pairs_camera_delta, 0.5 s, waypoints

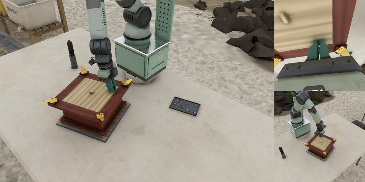R -120 -12 1055, 15 80 58, 40 -59 70, 11. Camera 1583, 0 -77 -64

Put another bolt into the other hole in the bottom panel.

position x=+28 y=-17 z=-18 rotation rx=+6.0 ry=-6.0 rz=-3.0 grip=+19
